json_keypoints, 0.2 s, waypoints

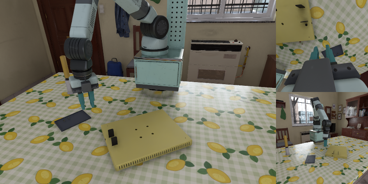R 466 -213 912, -1 -5 -100, 68 -73 3, 26. Camera 1001 154 1282, -85 -25 -46, -26 96 -4
{"arm": {"points": [467.0, -207.9, 1031.7, 450.0, -196.3, 911.3, 481.3, -230.3, 912.5]}}

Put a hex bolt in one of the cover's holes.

{"arm": {"points": [455.8, -251.7, 1025.0, 435.5, -243.9, 904.7, 468.6, -276.2, 906.0]}}
